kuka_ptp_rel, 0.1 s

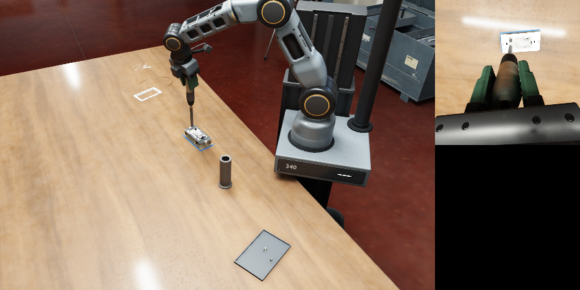R joints 91 24 94 -13 70 -52, 12 -447 242, -21 14 -97, 55 83 0, 30. Torso joints 474. Base. Camera 1202 -32 934, -76 -20 -61, -25 97 0

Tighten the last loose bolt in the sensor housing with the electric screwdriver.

PTP_REL {A1 0.47, A2 -0.28, A3 1.03, A4 -0.17, A5 -0.82, A6 -0.23}
GRIP(0.0)
